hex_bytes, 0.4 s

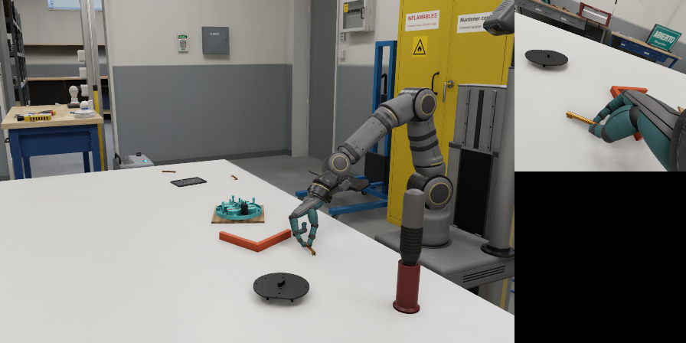R 115 435 1065, 9 90 -43, -98 1 -18, 0, tips 13 32 104, 14 46 104, 6 37 54. Base. Camera 448, 0 23 97, 100 1 0

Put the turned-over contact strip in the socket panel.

93E80059D800800800FFF800800800800800800800800800800800800
